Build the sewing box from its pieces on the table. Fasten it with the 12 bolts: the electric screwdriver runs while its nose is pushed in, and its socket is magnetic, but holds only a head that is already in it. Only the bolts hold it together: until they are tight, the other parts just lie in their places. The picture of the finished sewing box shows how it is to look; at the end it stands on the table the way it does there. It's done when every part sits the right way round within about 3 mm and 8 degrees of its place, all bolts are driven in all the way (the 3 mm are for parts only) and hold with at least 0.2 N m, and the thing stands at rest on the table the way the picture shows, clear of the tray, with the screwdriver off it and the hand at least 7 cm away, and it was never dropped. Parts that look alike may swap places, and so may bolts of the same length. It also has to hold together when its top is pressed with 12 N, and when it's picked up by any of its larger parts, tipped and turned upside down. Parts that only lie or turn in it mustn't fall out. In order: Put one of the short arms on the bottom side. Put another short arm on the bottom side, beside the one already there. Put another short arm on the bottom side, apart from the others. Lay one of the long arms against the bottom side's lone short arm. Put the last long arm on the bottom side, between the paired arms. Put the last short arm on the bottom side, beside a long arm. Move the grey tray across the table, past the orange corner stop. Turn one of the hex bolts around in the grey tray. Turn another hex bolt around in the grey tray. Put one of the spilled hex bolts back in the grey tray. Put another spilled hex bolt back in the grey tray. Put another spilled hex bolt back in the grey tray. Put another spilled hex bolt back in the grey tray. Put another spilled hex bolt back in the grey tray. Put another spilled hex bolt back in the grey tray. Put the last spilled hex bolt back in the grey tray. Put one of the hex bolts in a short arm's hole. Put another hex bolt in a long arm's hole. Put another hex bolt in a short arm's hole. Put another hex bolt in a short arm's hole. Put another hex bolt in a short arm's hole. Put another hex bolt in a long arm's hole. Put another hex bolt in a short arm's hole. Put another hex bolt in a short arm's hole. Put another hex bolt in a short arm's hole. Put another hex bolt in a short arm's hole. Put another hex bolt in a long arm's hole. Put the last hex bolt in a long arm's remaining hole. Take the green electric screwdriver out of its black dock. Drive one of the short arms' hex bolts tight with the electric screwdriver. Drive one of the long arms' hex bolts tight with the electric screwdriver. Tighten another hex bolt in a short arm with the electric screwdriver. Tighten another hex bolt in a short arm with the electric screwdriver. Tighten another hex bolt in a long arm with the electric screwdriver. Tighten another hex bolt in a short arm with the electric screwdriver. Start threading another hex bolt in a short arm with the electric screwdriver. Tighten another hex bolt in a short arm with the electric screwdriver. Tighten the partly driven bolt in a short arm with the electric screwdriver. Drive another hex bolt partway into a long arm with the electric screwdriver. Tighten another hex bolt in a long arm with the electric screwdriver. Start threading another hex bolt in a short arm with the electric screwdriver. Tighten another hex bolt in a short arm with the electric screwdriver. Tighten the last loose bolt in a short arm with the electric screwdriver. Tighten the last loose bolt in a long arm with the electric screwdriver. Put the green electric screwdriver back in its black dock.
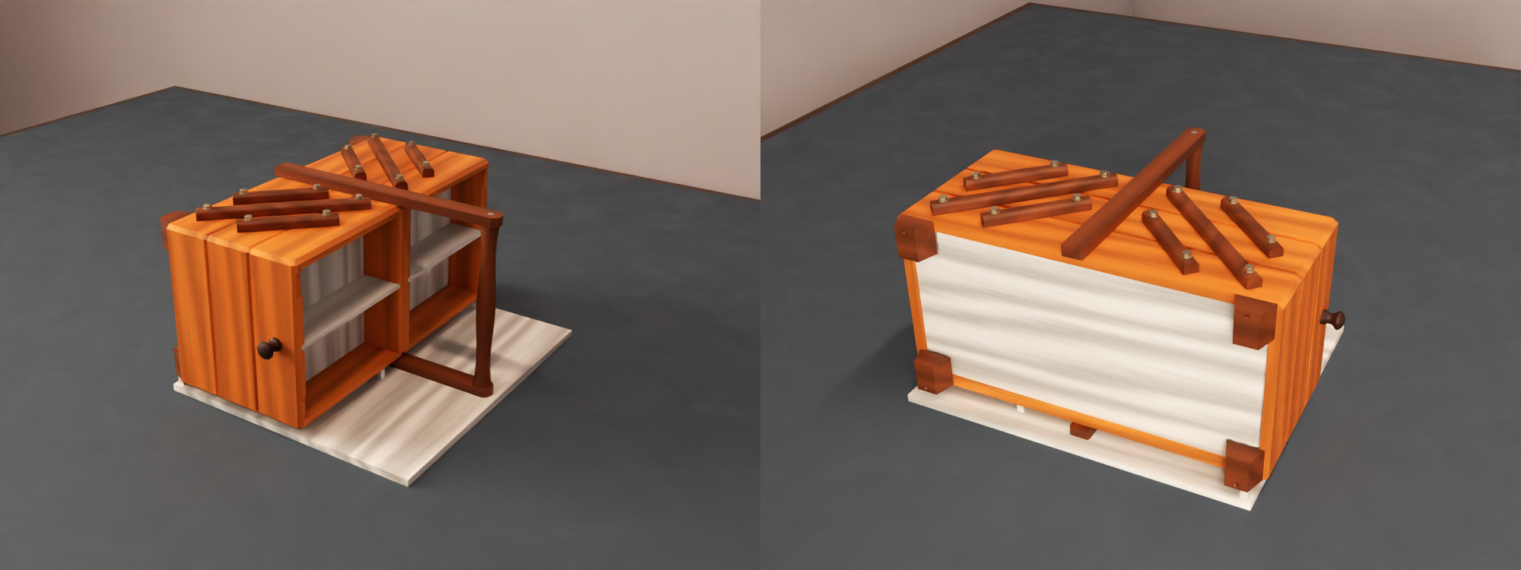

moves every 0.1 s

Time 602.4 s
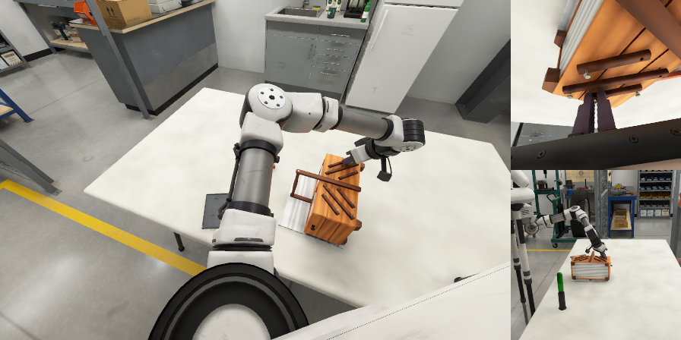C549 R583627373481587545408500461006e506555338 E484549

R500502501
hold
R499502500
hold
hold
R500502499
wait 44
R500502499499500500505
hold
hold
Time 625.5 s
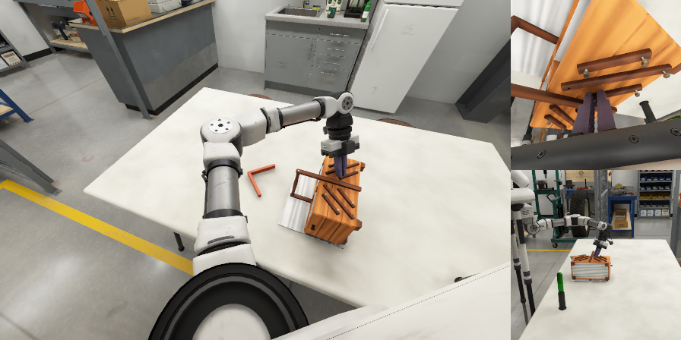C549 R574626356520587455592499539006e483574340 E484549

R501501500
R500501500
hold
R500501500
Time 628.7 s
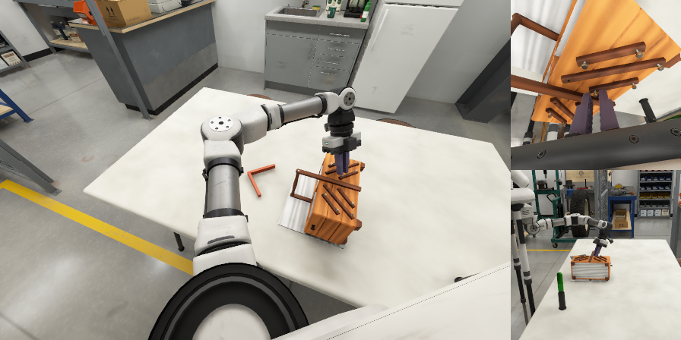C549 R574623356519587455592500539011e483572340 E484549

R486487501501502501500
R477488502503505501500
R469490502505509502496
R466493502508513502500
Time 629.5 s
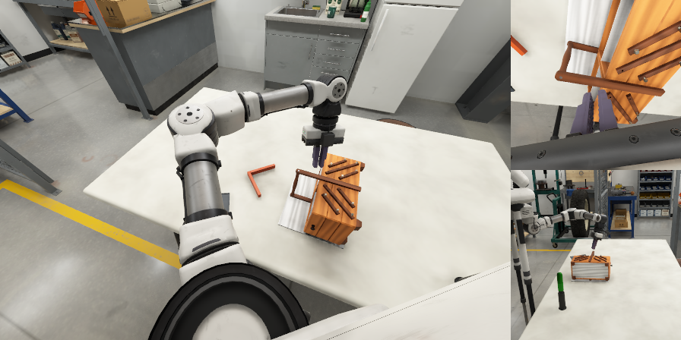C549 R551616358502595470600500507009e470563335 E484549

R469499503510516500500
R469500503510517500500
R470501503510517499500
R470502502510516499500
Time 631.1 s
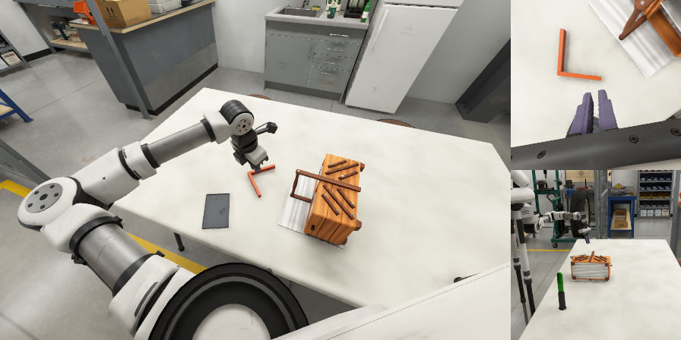C549 R501622360522596518564500423009e419575296 E484549

R469507501506517492500
R469507501506516492500
R469507501505516491500e490531467
R470508501504516491500
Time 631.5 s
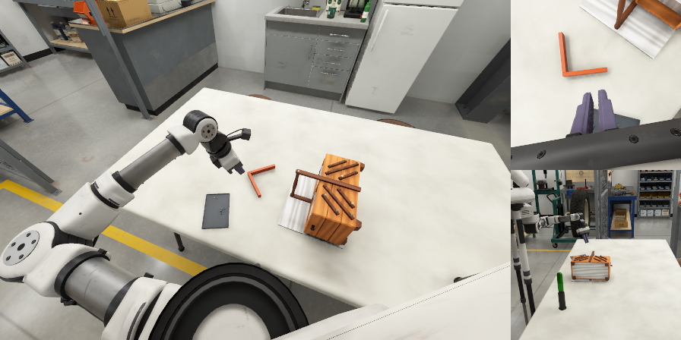C549 R488625361538591518544499410009e412587281 E484549

R471510501504517491500
R472512501503517490500
R472512500503517490500
R472514501502516490500
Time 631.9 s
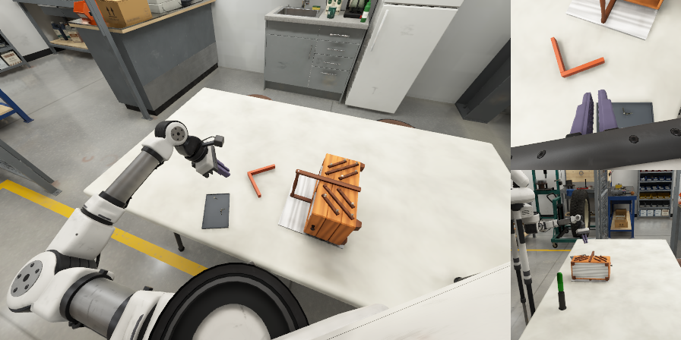C549 R476630361554583511521500402009e412598272 E484549

R472515501502516491500
R473517502501517490500
R473517501501517490500
R474519500500516490500
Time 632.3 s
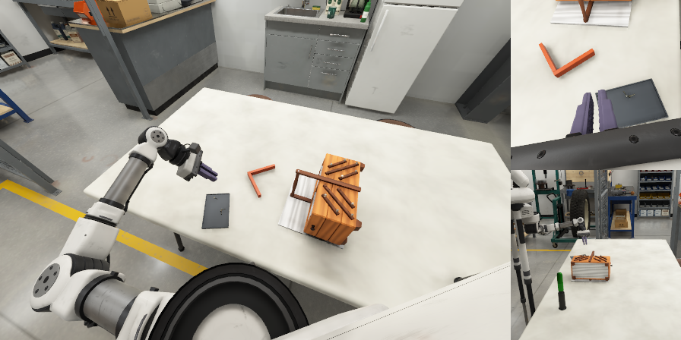C549 R465637361567574498498500400009e414606273 E484549

R475520500499516491500
R477523500499516491500
R478526501499515491500
R481527501498512493500
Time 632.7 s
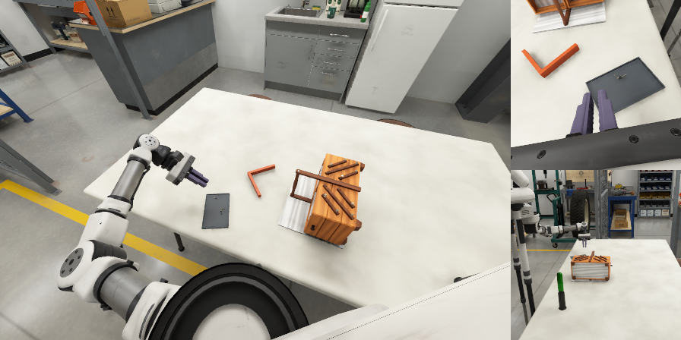C549 R455647361575564482476500403009e418609281 E484549

R486526501498509495500
R491523501499506498500e504496514
R495520500
R497514500
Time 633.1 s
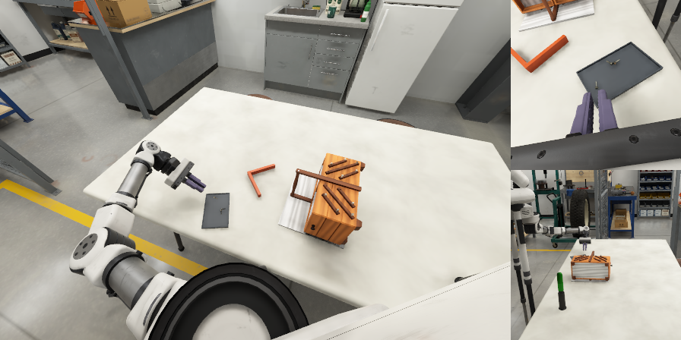C549 R452654362575561476469500405009e421608287 E484549

R499509500500500500500
R500505500
R500502500
hold
hold
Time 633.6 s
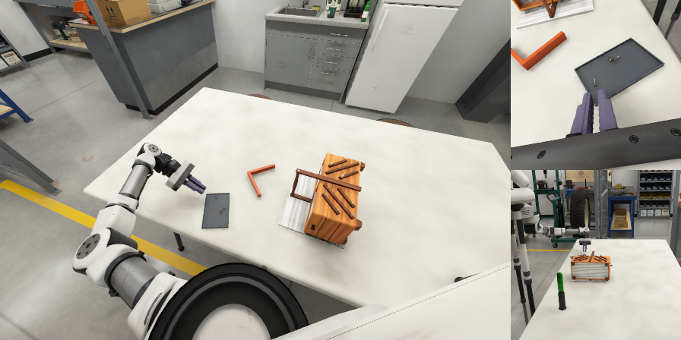C549 R452657362575561476469500405009e421609287 E484549

hold
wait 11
R501500500
R503501499
R507503498500501500500
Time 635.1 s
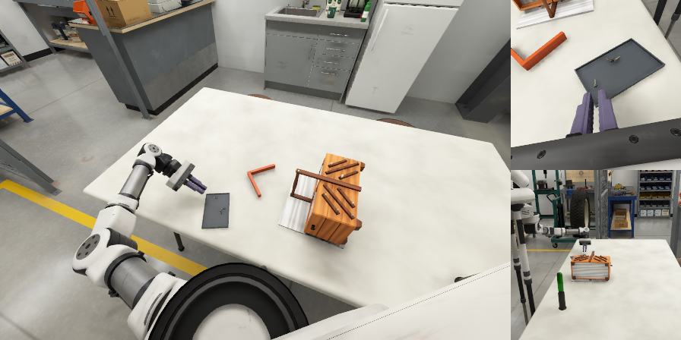C549 R452657361575561476469500405009e421610287 E484549

R511506497500503500500
R515507496500504500500
R517507494500504500500
R516507494500504500500
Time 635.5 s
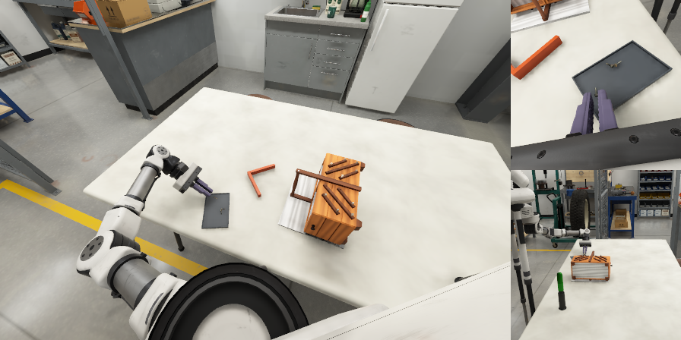C549 R459660359574561472464500407009e422612287 E484549

R513507495500503500500
R510506497500502500500
R506506498
R504506499
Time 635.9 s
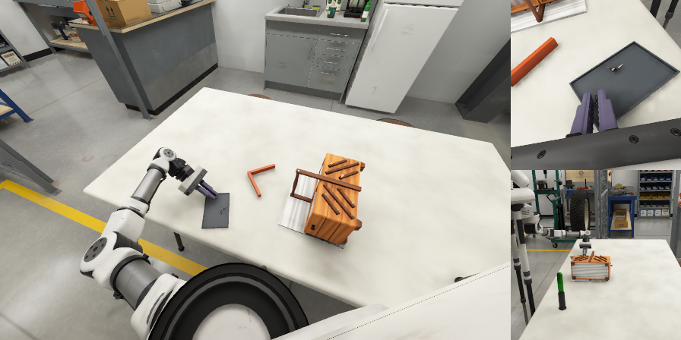C549 R462663358573561470462500408009e423613286 E484549

R503505499
R502503499
R500502500
R500501500
R500501500500500500497
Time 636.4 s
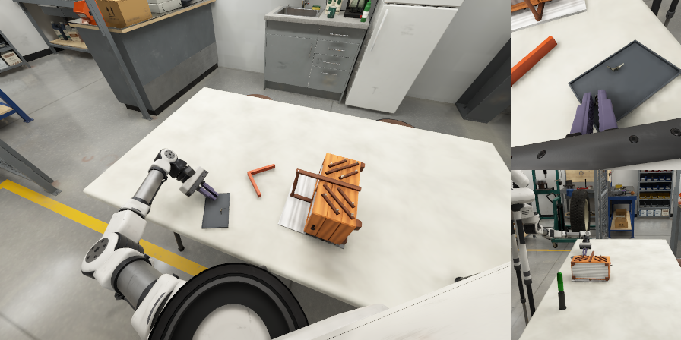C549 R463663358573561470462500408009e423614286 E484549

hold
R500501500500500500497
R500501500500500500497
hold
R500501500500500500497
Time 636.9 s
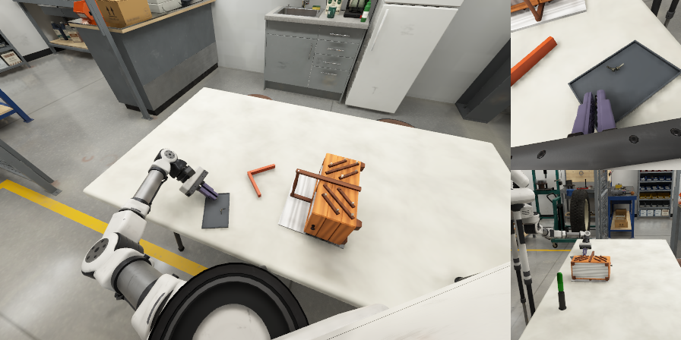C549 R463663358573561470462500408006e423614286 E484549

hold
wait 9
R500499500
R500496500
R500491500
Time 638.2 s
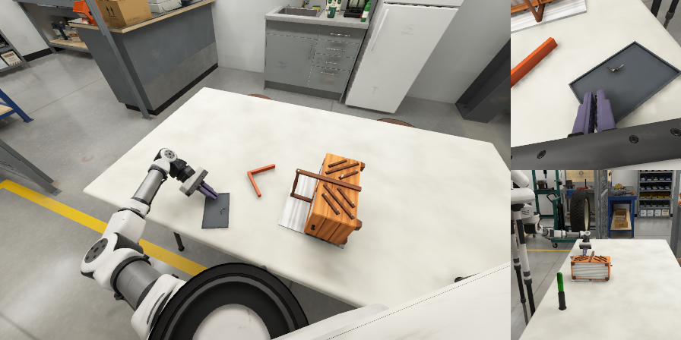C549 R463663358573561470462500408006e423614286 E484549

R500486500
R501481501500502501500
R504476501501505502500
R509472500502509503500e495476510
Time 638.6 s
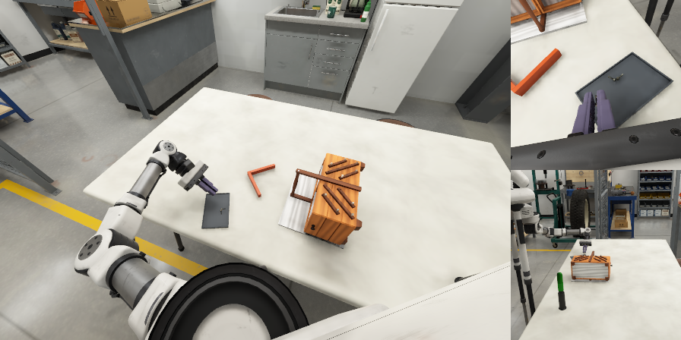C549 R464654358570563467458500409006e422611287 E484549

R513470499502513504500e495466515
R516470498503516505500e497461519
R518472497503517506500e500461520
R518474497504518506500e502461520
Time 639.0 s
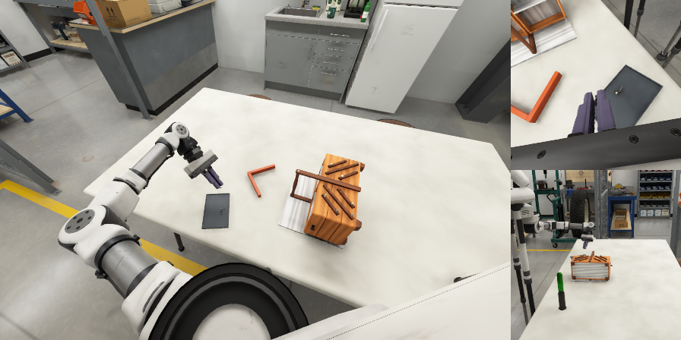C549 R471643357556570456439499421006e420596294 E484549

R519476498505518505500e505462520
R521479497505518504500
R524480496505518504500e509474518
R526483496505518504500e511470519
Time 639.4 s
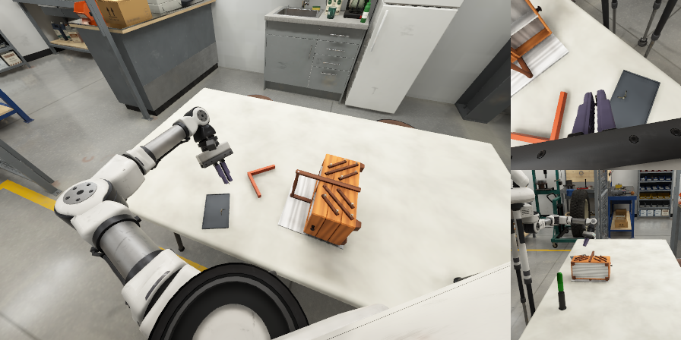C549 R480634356539576448420500440006e423583301 E484549

R526483497506518504500
R526483497506518504500
R526485496506518503500e514483517
R527486496506518503500e515476516
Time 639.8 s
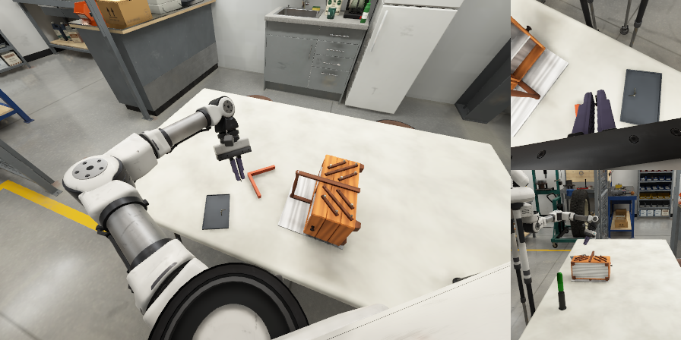C549 R489630355523582447409500459006e428575309 E484549

R528487495507518502500e517470515
R528488495507518502500
R528488495507518501500
R527489496507518500500
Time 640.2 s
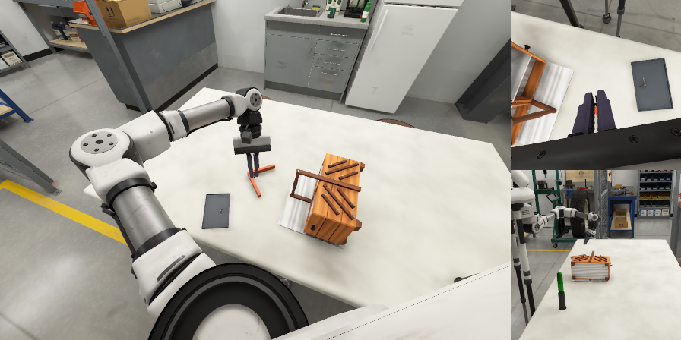C549 R502622352506588453401500488006e435564315 E484549

R527490496507518500500
R528491495507518500500
R529492495507518500500e519489513
R529493495507518499500
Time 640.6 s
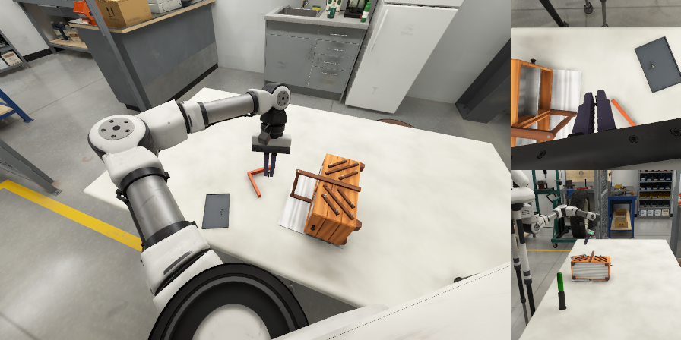C549 R514619351494592462401500514006e442560320 E484549

R530493495507518499500
R530493495507518498500
R530494496506518498500
R530495495506518497500
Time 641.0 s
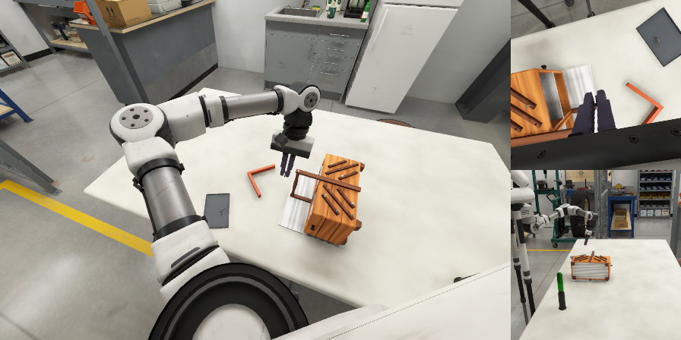C549 R526616349488596473408500539006e450558325 E484549

R530496495506518496500
R530496495506518496500
R530497495506518496500
R530497495506518496500
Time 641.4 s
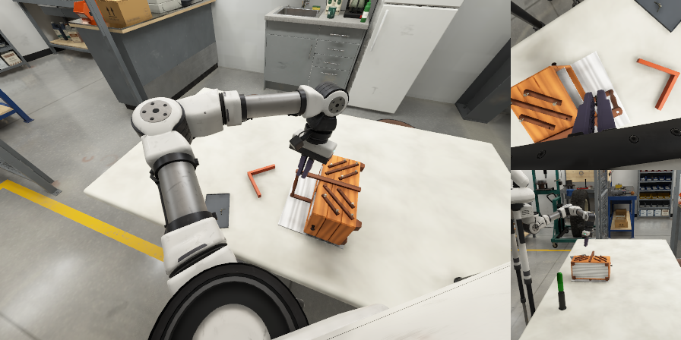C549 R539615347488598485421500562006e458557329 E484549

R530498494505518495500
R530498494505518495500
R530498495505518494500
R531500495505518494500
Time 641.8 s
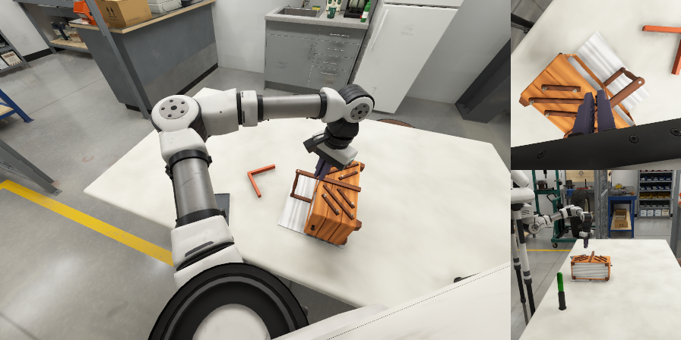C549 R550614345492599493437500578006e465558333 E484549

R532502496504518494500
R532504496503516494500
R531506496502512495500
R526508495502508497500
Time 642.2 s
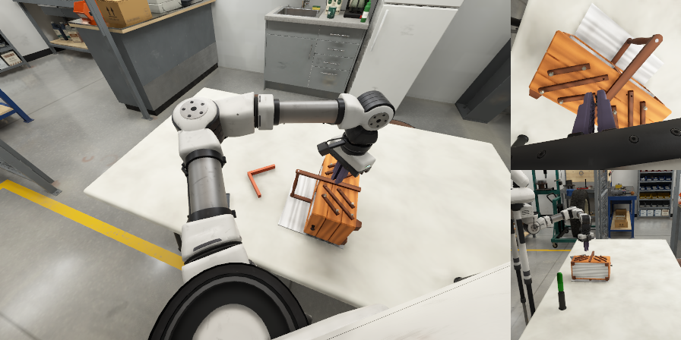C549 R564616343499600499458500591006e473560336 E484549

R521510496501505498500
R513510498
R507508500
R503505500
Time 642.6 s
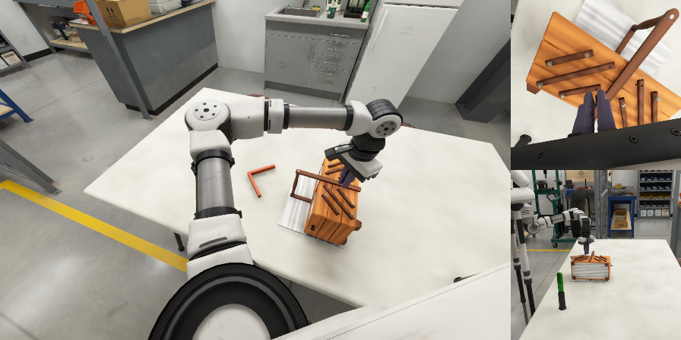C549 R569620342500600500460500592006e478562338 E484549

hold
R499501500
hold
hold
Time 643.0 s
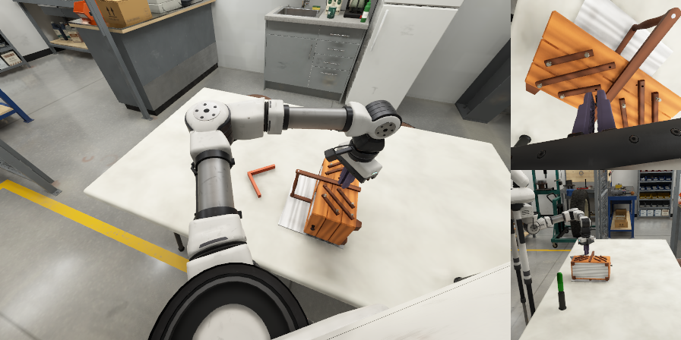C549 R569620342501600500460500592006e478563338 E484549

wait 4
R500501500
R500504500
R500508499
R499509499
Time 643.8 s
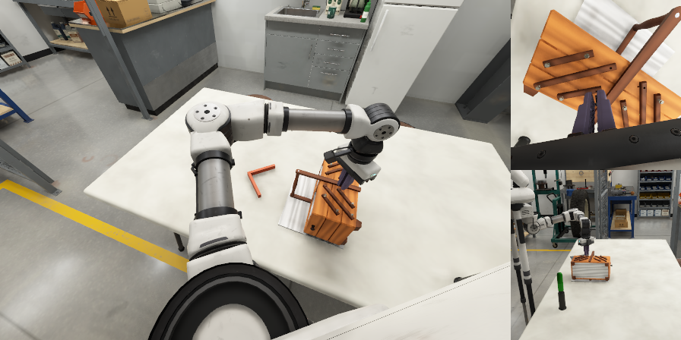C549 R569622342500600500460500592006e478564338 E484549

R499509500
R500507500
R500505500
R500504500
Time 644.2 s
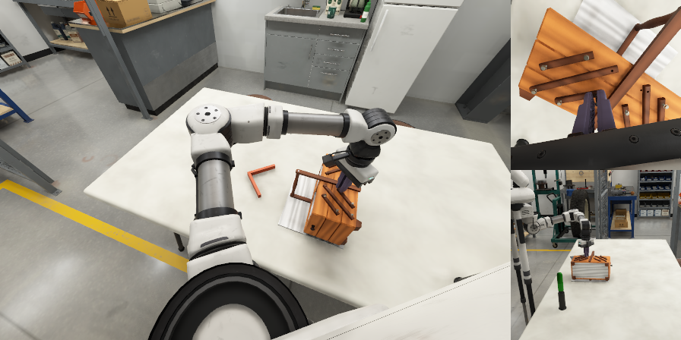C549 R569625342500600500460500592006e478565338 E484549

R500503501501500498500
R500503501503500493500
R499502500506500487500
R499501499507500484500
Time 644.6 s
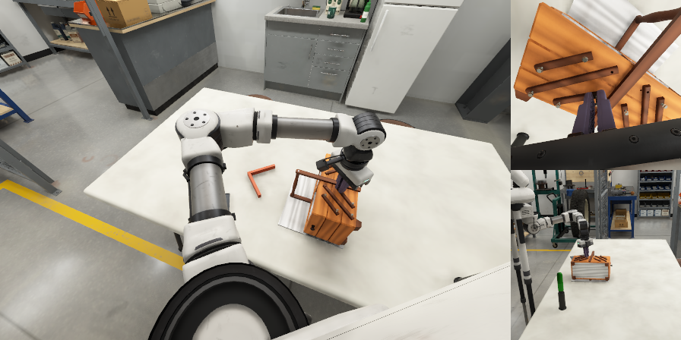C549 R569626342510599504460500592006e472567337 E484549

R499501500507500483500
R500502500507500484500
R499502499507500484500
R499501499507501484500
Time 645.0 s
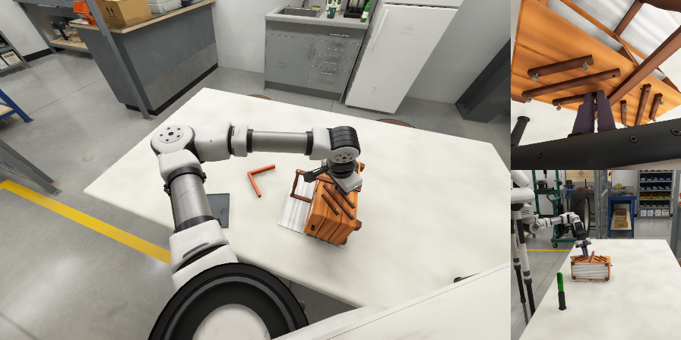C549 R568626342532593515460499592006e459574332 E484549

R498500499506500485500
R499500499503500491500
hold
hold
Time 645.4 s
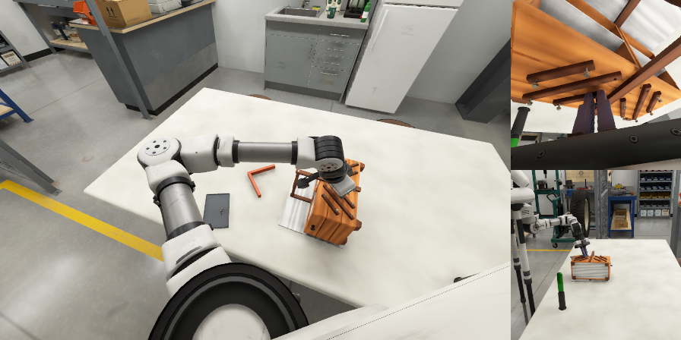C549 R568626341545587519461500592006e451579328 E484549

hold
hold
hold
R499501500
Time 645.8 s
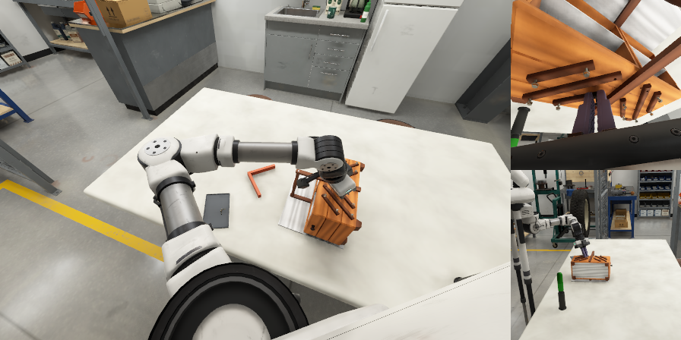C549 R568626341545587519461500592006e451579328 E484549

R498503500
R499504500
R500504501
hold
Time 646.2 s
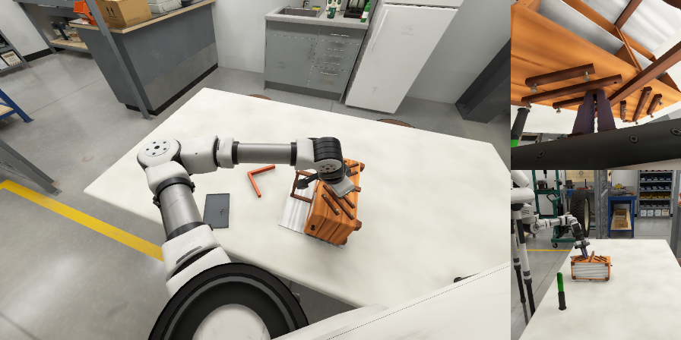C549 R568627342545587519461500592006e451580328 E484549

R500502501
R499502501
R498502501
R498502499
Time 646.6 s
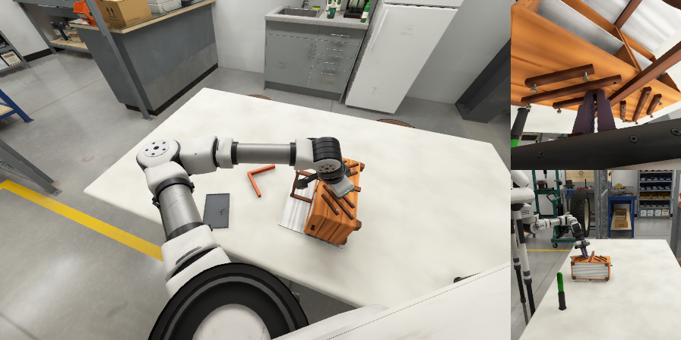C549 R567627342545587519461500592006e450580328 E484549

R499502498
R500502499
hold
R501502500
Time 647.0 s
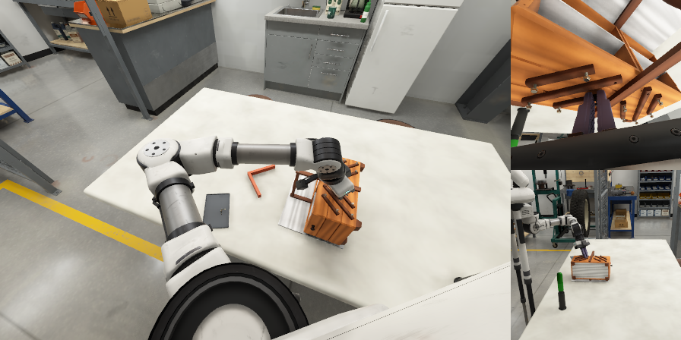C549 R568627342545587520460500592006e451580328 E484549

R501502501
hold
R500502501
R499502501
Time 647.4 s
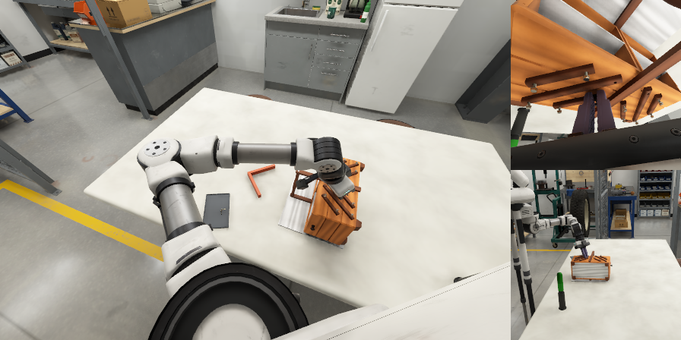C549 R568627342545587519461500592006e451580328 E484549

R499502500
hold
hold
hold
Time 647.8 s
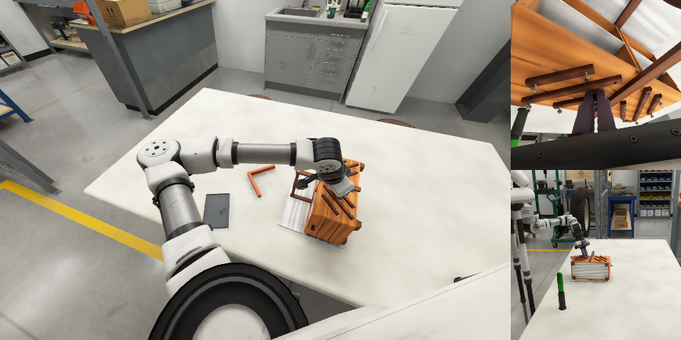C549 R568627342545587519461500592006e451580328 E484549

hold
hold
hold
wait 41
R500502500500500501505
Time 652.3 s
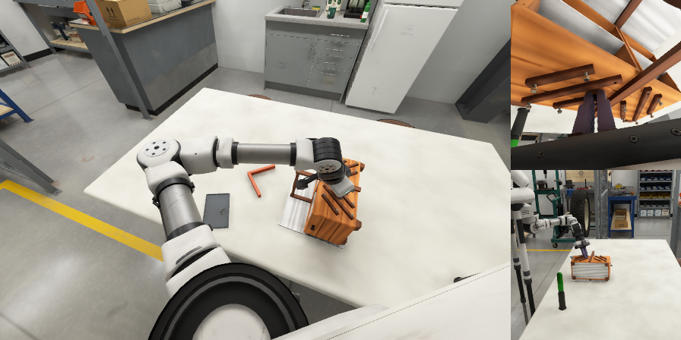C549 R568627342545587519461500592006e451580328 E484549

hold
hold
hold
R500501499
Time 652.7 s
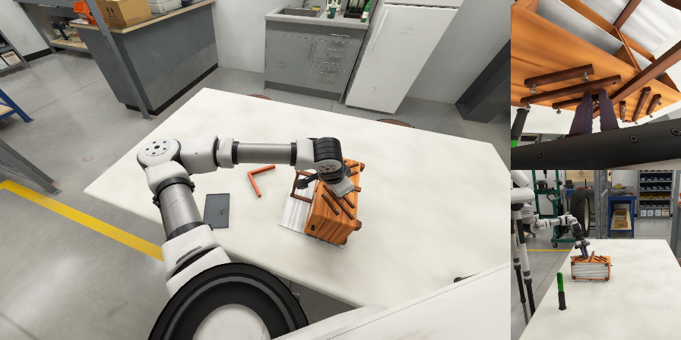C549 R568627342545587520460500592011e451580328 E484549

R500499499
R500495499
R500490500
R498486501500500500504
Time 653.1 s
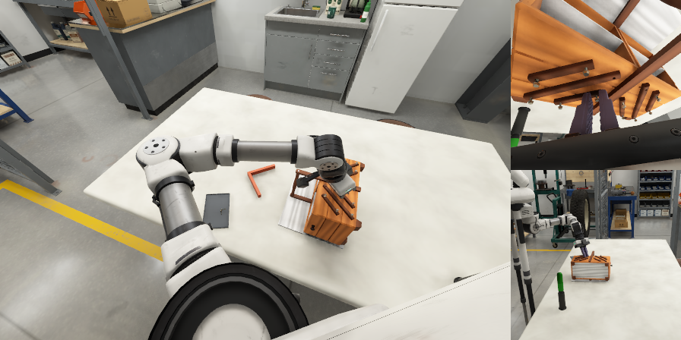C549 R567625341545587519461500592011e451578328 E484549

R492485502499499501500
R483485502499497502500
R473488503498494505500
R466492504496491508500
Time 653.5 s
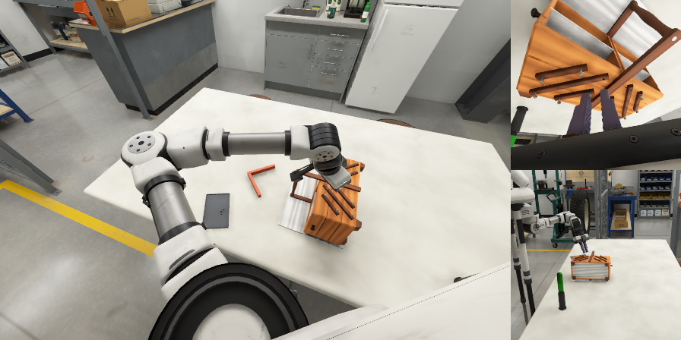C549 R559619343539590520455500589015e447574325 E484549

R464494505494488511497
R465496504493487512500
R464498503492486512500
R464500503492486511500
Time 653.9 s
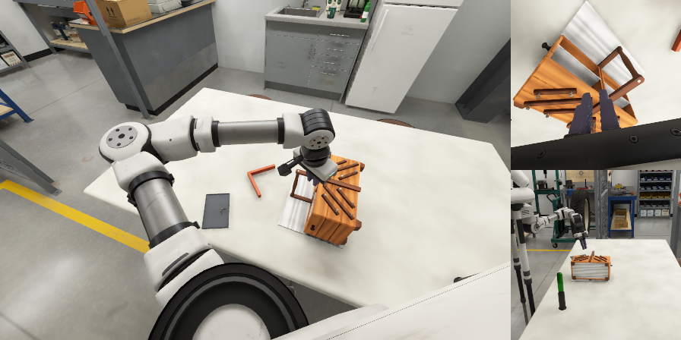C549 R544618344521597516439500579012e443566322 E484549

R463501503491486511500
R464502504490487511500
R464502504490487510500
R465504503490486509500
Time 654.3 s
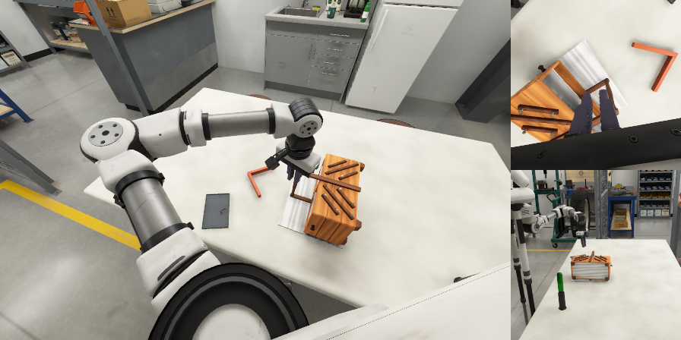C549 R531618345506600506427500568012e440561318 E484549

R465505502489486509500
R465505503489486509500
R465506504489486508500
R466507505488486507500
